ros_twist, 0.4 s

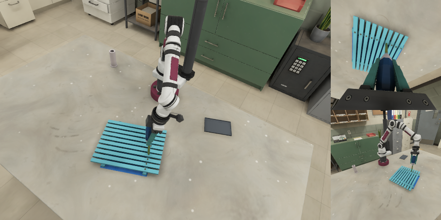R 409 171 160, 16 -20 -97, 79 61 1, 34. Camera 809 435 902, -59 -30 -75, -54 84 9

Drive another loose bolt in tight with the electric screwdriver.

twist: {linear: {x: -0.001, y: -0.001, z: -0.001}, angular: {x: 0.00, y: 0.01, z: -0.74}}
gripper: {position: 0.000}
